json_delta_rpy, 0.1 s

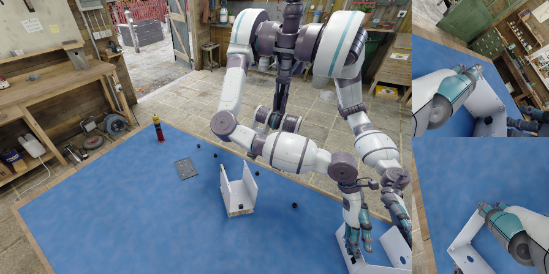R 397 540 174, -26 88 -39, 61 -16 -78, 39, tips 72 128 92, 38 180 114, 6 193 121. L 348 533 112, 78 -61 -14, -58 -79 23, 39, tips 72 -128 92, 38 -181 113, 7 -194 120. Base. Camera 967 266 843, -60 -49 -64, -60 80 -5

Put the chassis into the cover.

{"right": {"position": {"x": -0.3, "y": 0.6, "z": 0.3}, "grip": 0.20, "index": {"index_x": 0.1, "index_y": -0.9, "index_z": 0.6}, "middle": {"middle_x": 0.0, "middle_y": -1.4, "middle_z": 1.6}}, "left": {"grip": 0.20, "middle": {"middle_x": -0.5, "middle_y": 1.0, "middle_z": 1.2}}}
